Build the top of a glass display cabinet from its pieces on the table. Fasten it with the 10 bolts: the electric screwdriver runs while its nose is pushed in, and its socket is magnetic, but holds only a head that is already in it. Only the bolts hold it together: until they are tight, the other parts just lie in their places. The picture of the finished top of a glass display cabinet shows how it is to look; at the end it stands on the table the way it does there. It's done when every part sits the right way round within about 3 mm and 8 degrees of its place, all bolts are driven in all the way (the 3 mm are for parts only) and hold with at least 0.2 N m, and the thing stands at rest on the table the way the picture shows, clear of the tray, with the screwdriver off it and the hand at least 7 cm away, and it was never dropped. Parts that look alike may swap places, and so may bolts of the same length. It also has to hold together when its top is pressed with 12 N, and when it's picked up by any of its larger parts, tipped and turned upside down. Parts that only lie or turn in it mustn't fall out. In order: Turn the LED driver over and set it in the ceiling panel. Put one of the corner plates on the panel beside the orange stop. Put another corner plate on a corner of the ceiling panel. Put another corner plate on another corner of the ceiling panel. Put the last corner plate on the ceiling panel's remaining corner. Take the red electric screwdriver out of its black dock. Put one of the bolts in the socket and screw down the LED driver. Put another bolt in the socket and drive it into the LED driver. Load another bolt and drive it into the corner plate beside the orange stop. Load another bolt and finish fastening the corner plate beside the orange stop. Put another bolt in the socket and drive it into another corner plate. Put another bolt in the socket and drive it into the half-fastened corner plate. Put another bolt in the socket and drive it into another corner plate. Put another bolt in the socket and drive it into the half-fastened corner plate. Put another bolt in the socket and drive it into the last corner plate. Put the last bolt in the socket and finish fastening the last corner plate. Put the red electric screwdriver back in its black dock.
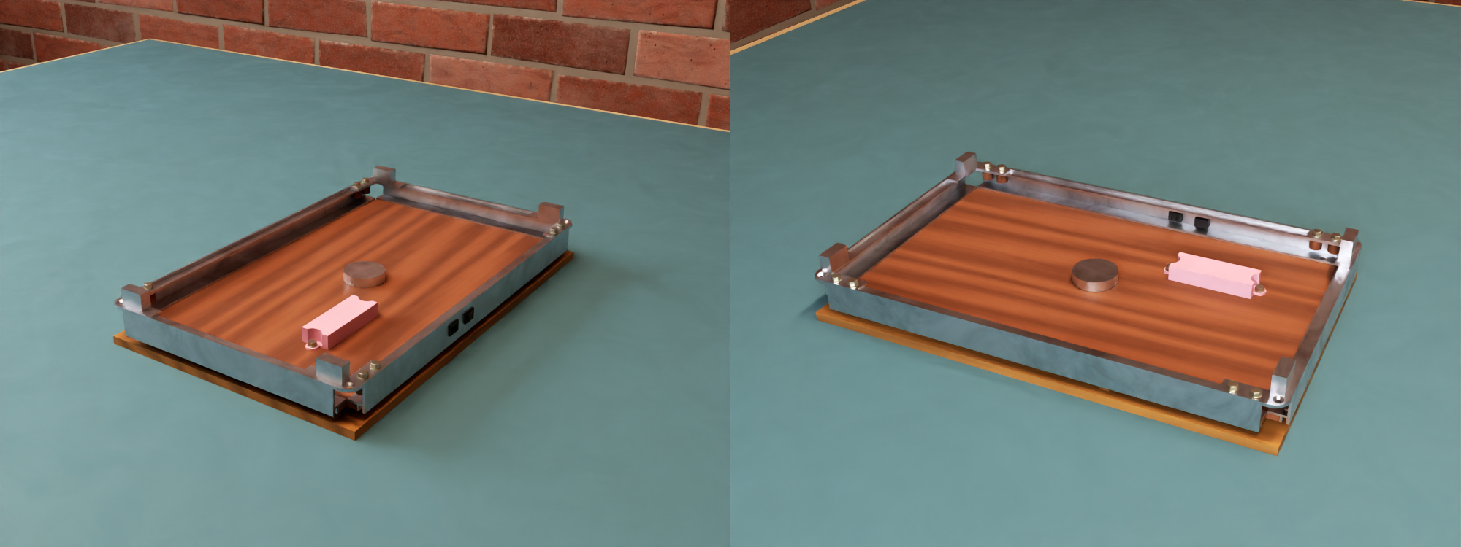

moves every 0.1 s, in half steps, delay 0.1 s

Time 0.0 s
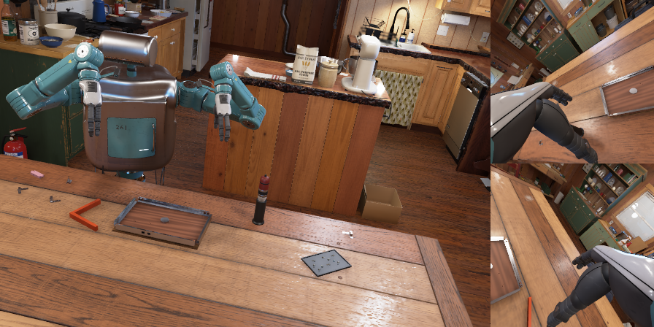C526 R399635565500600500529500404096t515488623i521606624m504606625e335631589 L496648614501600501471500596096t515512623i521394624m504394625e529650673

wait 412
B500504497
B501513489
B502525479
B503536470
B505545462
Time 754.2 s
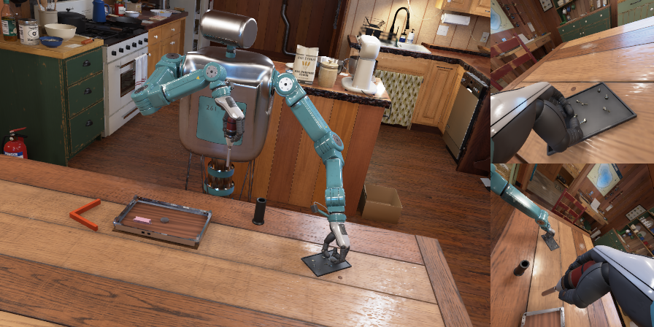C526 R508642590497600498571501429025t515524624i523565625m506564625e429628620 L603729544473595482444499583002t518465606i518440608m506456574e607662643

L500506500i501505500
Li500505500
Lt500499500i500505500
Lt500499500
Lt499497500
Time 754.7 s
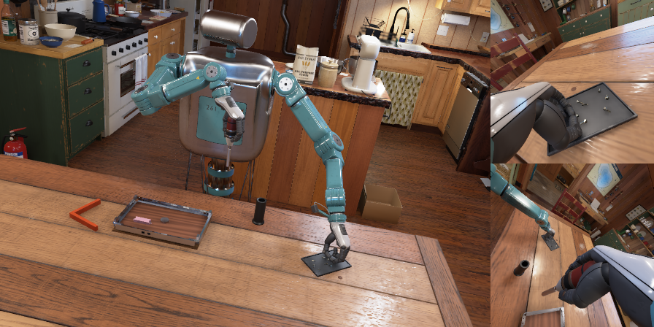C526 R508642590497600498571501429025t515524624i523565625m506564625e429628620 L604729544473595482444499583000t518461606i519448608m506456574e607662643

Lt500500499i500501499
Lt500499499i500502499m500500497
Lt500497498i501504497
Rt502535486 Lt500496498i501505498m500500497
Lt500495498m500500497
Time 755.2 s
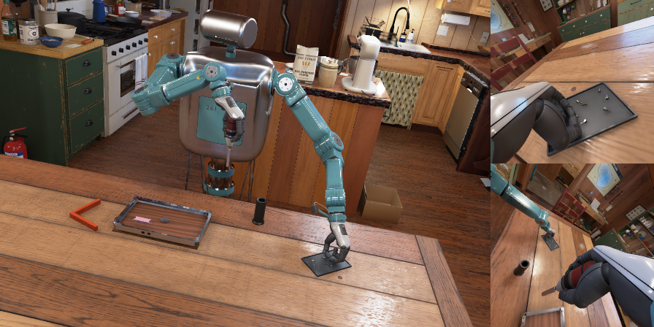C526 R508642590497600498571501429025t515524624i523565625m506564625e429628620 L604729544473595482444499583000t518461606i519448607m507456572e607662643

Lm500500497
L499502501i501505497m500500497
L499500501m500500497
L499496501m500500497
Rt503535486 L499490501m500500497
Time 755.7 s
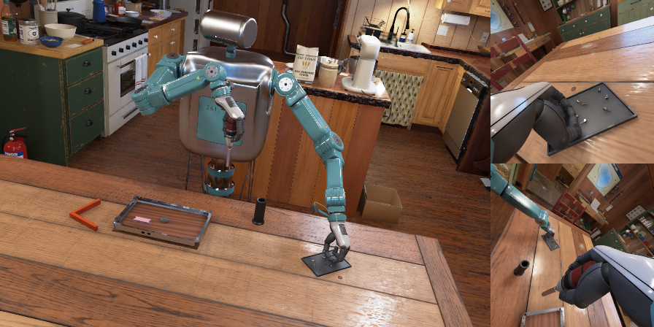C526 R508642590497600498571501429025t514524624i523565625m506564625e429628620 L603729544473595483444499583000t518461606i520448608m507456568e607662643

L500484500m500500497
L500482500
L500486500m500499498
hold
hold
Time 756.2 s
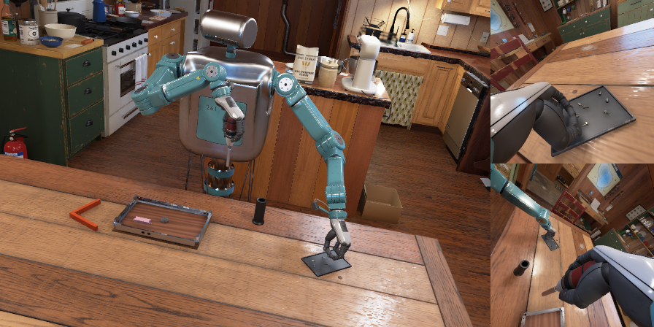C526 R508642590497600498571501429025t514524624i523565625m506564625e429628620 L603725544473595483444499583000t518461606i520448608m507456564e609661644

Lt501495497
hold
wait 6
Rt504535486
hold
hold
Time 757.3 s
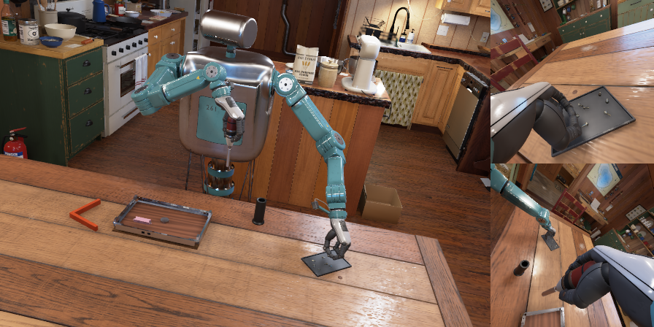C526 R508642590497600498571501429025t514524624i523565625m506564625e429628620 L603725544472595483444499583000t518461606i520448608m507455563e609661644

hold
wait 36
L500498500
R503502506496504493500 L494482503501502504500
R508510512491508481500 L484458506502506509500
R509516513489510475500 L470444514505512514500
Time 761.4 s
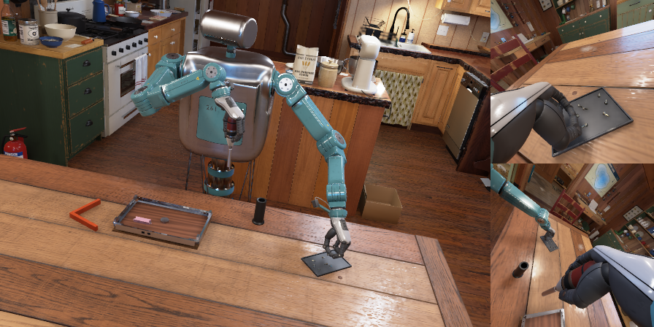C526 R509643591503600495569494428025t515524624i523565625m506564625e427631621 L602721545469594484445497584000t518461606i520448608m507455563e611659645

R512516511490510477500 L454442523507518523500
R511520503494508484500 L435448529510524532500
R513524496498504491500 L422452533511530539500
R507518493499502496500 L416456535511534542500
L415460537510534544500t501495498
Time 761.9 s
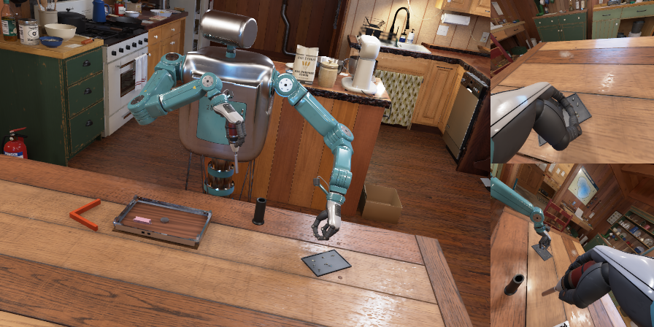C526 R512648591515598489563482425025t515524624i523565625m506564625e425639624 L586708552446584498465480592000t518461606i520449608m507455563e616654647

R500500500 L413464538512534546500
L412468537512536546500
L412470537512536546500
L410472541512536549500
L409476545512536549500
